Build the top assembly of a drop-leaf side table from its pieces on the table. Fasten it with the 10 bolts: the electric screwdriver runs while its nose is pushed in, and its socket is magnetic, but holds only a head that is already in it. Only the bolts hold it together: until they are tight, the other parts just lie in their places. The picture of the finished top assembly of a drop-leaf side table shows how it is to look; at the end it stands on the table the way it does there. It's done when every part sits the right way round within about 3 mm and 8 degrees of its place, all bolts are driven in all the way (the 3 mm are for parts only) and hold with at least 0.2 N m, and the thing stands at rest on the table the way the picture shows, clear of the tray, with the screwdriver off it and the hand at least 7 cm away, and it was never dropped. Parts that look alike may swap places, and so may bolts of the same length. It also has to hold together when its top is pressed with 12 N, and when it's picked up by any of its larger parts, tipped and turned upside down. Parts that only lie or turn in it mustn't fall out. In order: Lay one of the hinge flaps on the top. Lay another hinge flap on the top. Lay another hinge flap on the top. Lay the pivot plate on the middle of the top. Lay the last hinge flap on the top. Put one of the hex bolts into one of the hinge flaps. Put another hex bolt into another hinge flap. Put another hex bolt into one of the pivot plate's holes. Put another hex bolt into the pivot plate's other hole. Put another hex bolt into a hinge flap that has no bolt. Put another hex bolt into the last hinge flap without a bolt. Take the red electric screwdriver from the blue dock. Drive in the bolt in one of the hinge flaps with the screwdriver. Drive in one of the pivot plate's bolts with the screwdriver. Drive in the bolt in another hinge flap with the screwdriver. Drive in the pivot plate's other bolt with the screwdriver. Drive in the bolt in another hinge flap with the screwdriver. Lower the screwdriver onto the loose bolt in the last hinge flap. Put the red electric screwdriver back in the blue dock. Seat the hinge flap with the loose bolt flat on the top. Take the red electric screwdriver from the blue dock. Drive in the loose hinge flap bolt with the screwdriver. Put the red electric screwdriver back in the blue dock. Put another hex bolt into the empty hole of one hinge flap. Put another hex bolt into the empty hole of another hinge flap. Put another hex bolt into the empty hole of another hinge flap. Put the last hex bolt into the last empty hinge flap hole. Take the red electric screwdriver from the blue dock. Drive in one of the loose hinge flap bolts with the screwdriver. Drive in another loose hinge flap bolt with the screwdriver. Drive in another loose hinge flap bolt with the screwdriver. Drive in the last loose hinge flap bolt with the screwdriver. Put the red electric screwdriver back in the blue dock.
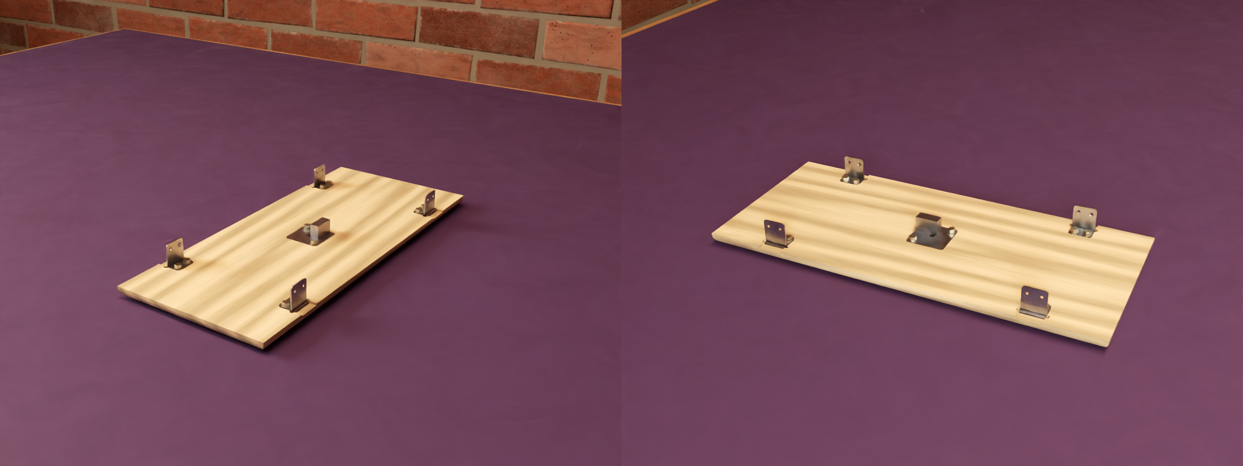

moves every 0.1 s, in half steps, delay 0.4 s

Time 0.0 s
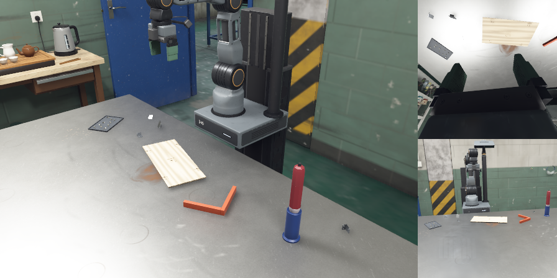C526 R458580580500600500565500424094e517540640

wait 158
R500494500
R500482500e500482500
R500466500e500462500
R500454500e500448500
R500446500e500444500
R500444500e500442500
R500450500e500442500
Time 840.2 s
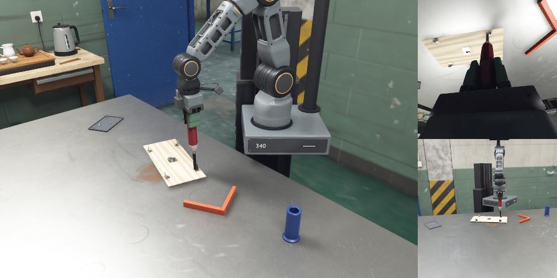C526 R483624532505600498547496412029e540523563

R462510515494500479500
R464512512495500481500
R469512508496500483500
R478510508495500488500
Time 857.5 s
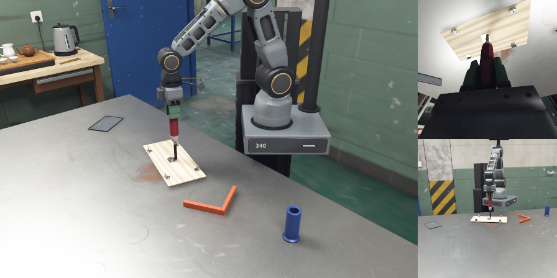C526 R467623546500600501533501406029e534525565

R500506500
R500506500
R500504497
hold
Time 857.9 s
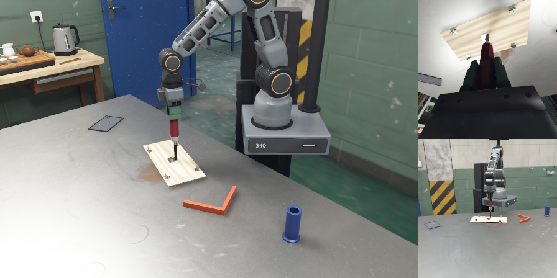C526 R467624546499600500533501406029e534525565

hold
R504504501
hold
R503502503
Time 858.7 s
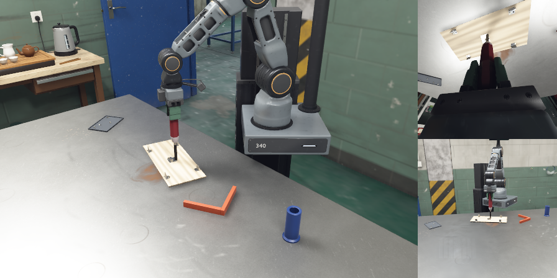C526 R467624546499600501533501406029e534525565

hold
R503498500
hold
R502500501
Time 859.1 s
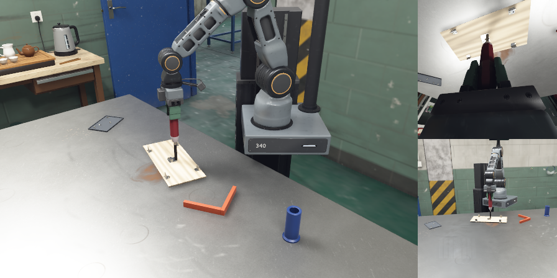C526 R467623546500600501533501406029e534525565

hold
hold
R501500498
hold
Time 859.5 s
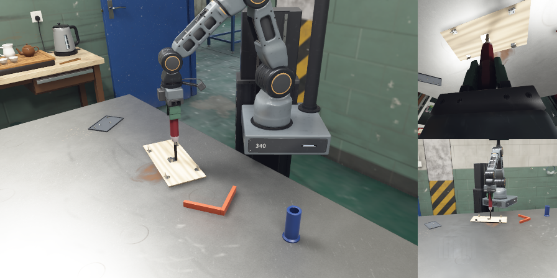C526 R467623546500600501533501406029e534525565

hold
hold
hold
hold
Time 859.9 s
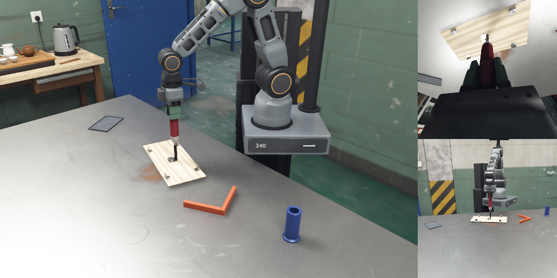C526 R467623546499600501533501406029e534525565

hold
hold
hold
R500498500
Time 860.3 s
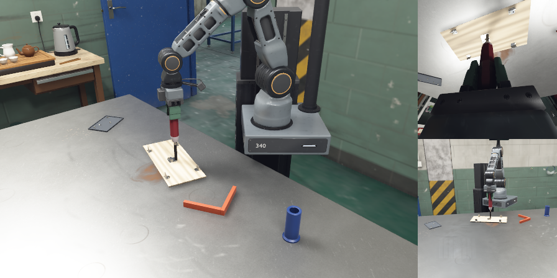C526 R467623546500600501533501406029e534525565

R498498499
R497500497
R500500497
R503500497
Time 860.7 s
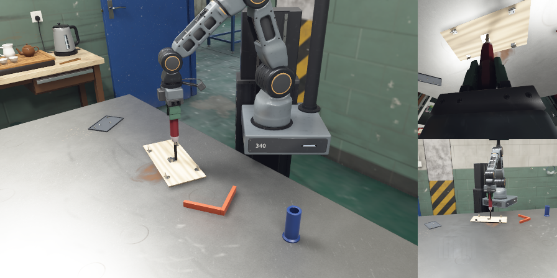C526 R467623546500600501533501406029e534525565

R504500498
R504500501
R503500503
R500500503
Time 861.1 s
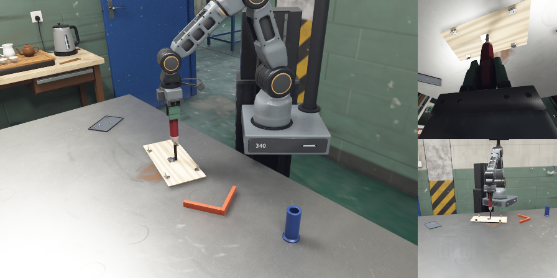C526 R467623546500600501533501406029e533525565

R497500503
hold
R497500500
R498500499
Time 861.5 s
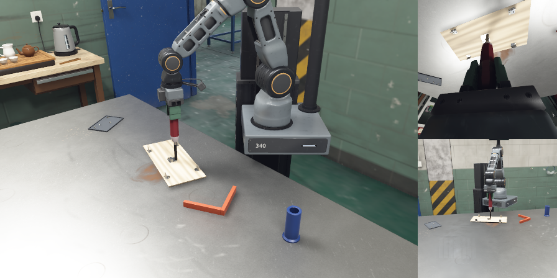C526 R467623546499600501533501406029e534525565

R498500496
R501500496
R503498500
hold
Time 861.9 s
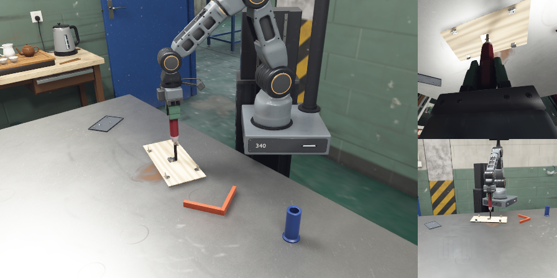C526 R467623546501600500533500406029e533525565

hold
hold
R501500498
hold
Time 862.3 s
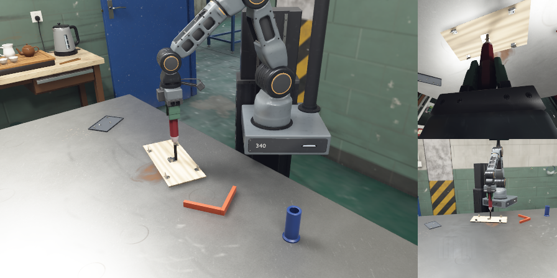C526 R467623546500600501533501406029e534525565

R503502500
hold
hold
hold
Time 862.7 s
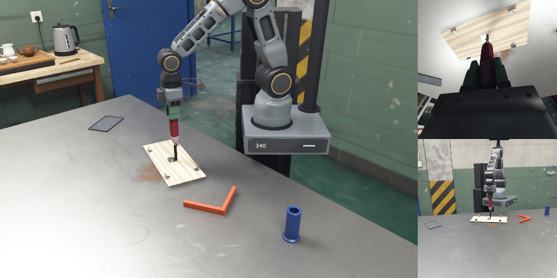C526 R467623546500600501533501406029e534525565

hold
hold
hold
hold
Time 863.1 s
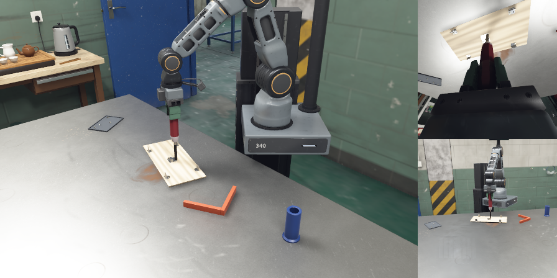C526 R467623546500600501533501406029e534525565

hold
hold
hold
hold
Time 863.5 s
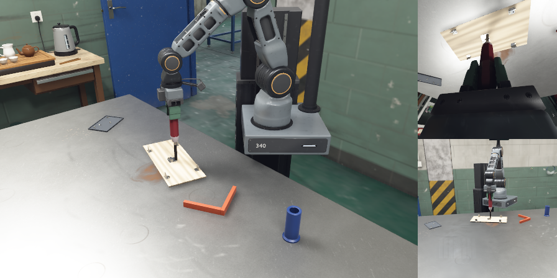C526 R467623546500600501533501406029e534525565

hold
hold
hold
hold
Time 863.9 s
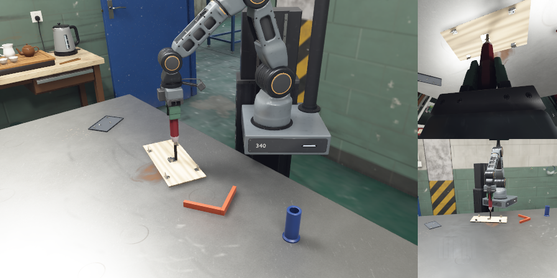C526 R467623546500600501533501406029e534525565

hold
R500504500
hold
R500506500
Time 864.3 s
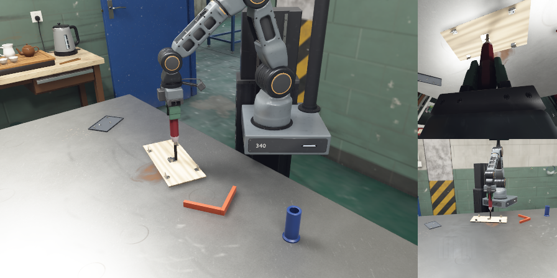C526 R467623546500600501533501406029e534525565

R500508500
R500512500
R500514500
R500514500
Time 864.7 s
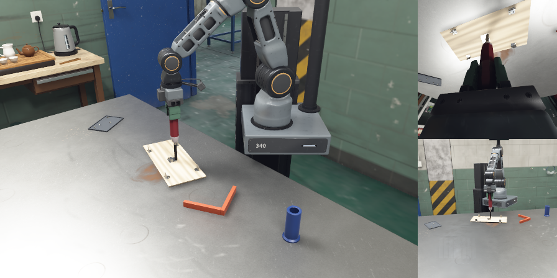C526 R467624546500600501533501406029e534525565

R500516500
R502518501
hold
hold
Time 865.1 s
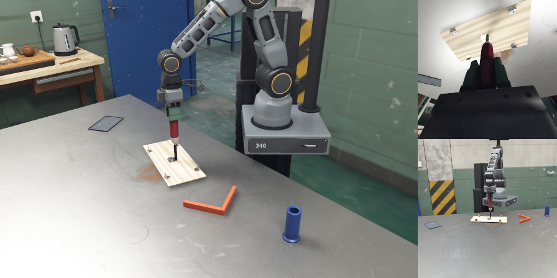C526 R467624546500600500533500406029e533525565

R501520498
hold
hold
R502520501
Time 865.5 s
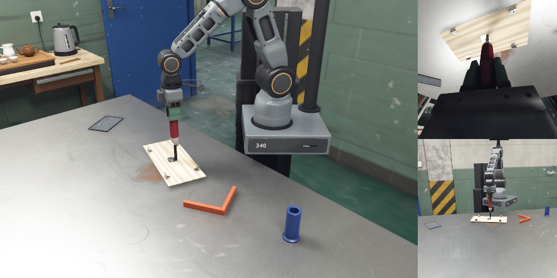C526 R467625546500600500533500406029e533525565

hold
R500520500
hold
R503520500
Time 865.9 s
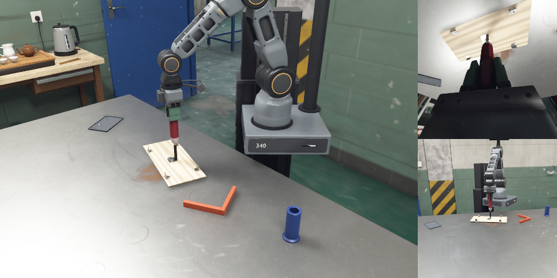C526 R467625546500600501533501406029e533525565

hold
hold
R501520498
R500520500
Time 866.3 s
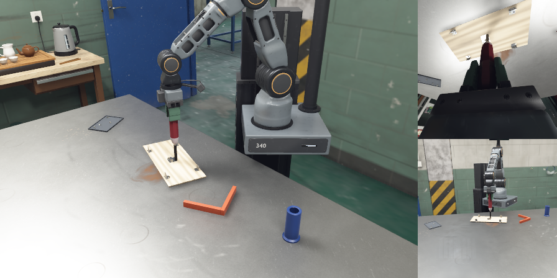C526 R467625546500600500533500406029e532525565

R500520500
hold
hold
hold
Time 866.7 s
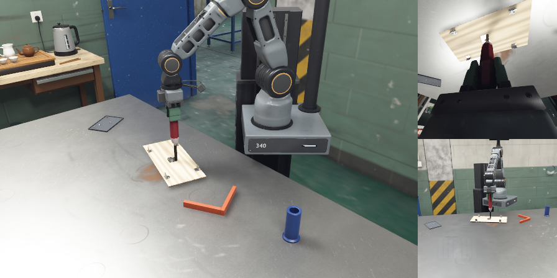C526 R467625546500600500533500406029e532525565

R501520498
hold
hold
hold
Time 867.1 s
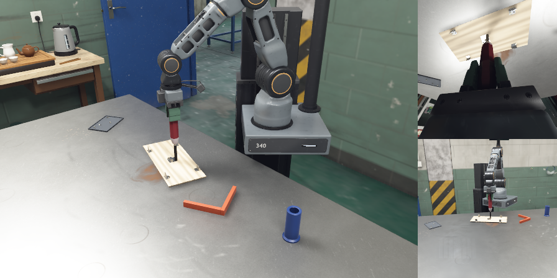C526 R467625546500600500533500406029e532525565

hold
hold
hold
hold
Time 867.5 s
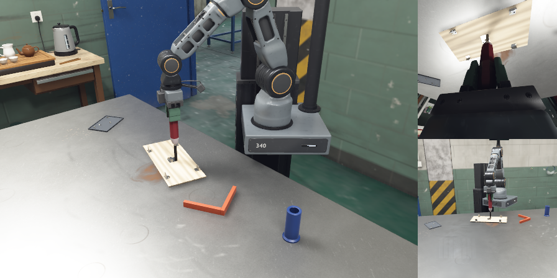C526 R467625546500600501533501406029e532525565

hold
hold
hold
hold
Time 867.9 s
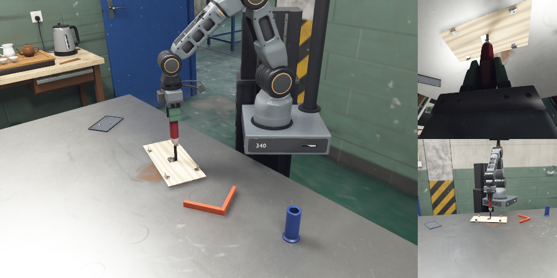C526 R467625546500600501533501406029e532525565

hold
hold
hold
hold
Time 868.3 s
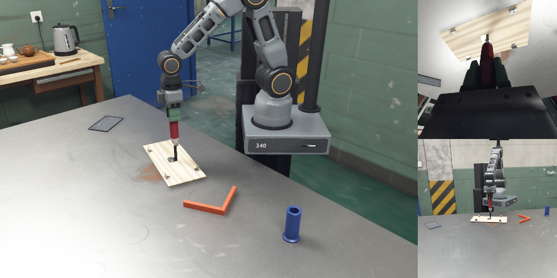C526 R467625546500600501533501406029e532525565

hold
hold
hold
R500516500
R500512500
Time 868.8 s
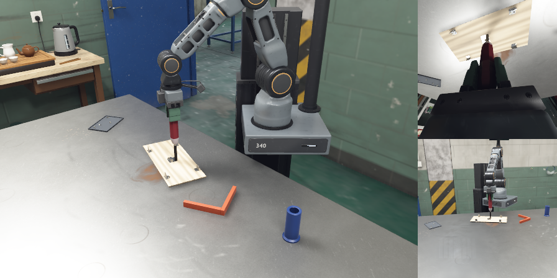C526 R467625546500600501533501406029e532525565

R500506500
R501500498
R503498500
R503498500
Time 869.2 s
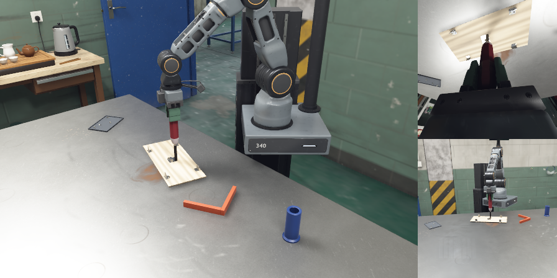C526 R467625546500600501533500406029e532525565

R499500502497500497500
R492502504497500495500
R485500508495500491500
R480500512490500487500
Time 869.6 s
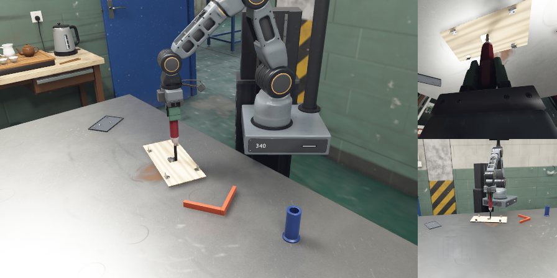C526 R467624546500600501533501406029e533525565

R475502518489502483500
R470504520487502481500
R466506521485500480500
R465506523485500480500
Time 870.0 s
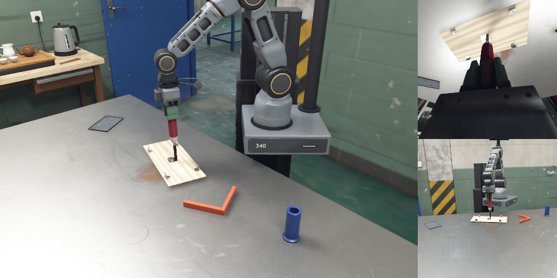C526 R464624548507600496533494406029e529526565

R468508523487500481500
R471510522489500483500
R473510519490500484500
R477512515492500485500
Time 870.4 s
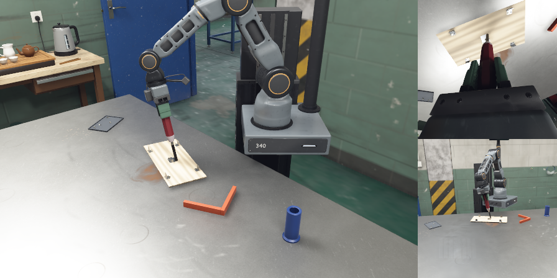C526 R457626552523596485530478407029e517532567

R485508508493500489500
R492506506495500493500
R497502503
R499498502
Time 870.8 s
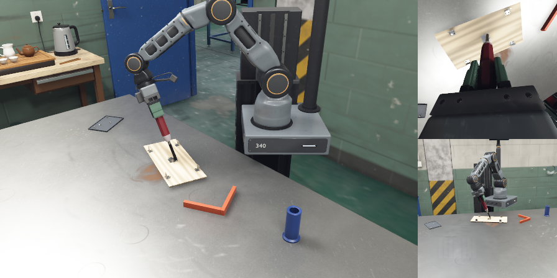C526 R452628556536591477526467409029e507539570

R500494503
R500492503
hold
R500496500
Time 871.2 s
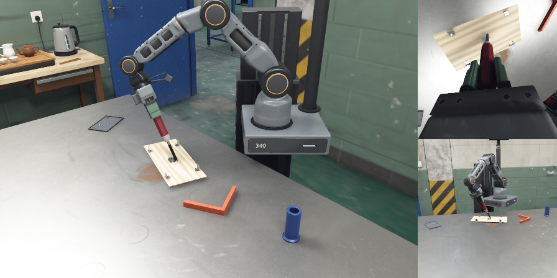C526 R451629557538589475525464410029e504541571

hold
hold
hold
hold
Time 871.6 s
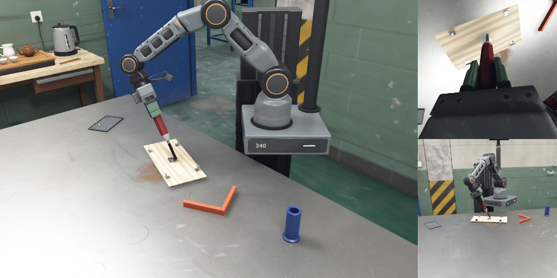C526 R451628558538589475525464410029e505541571

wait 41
R500496500
R500490500
R500480500
R499470502502502501500
R487466503510510513500
R472468502524520531500
R463472503532526540500
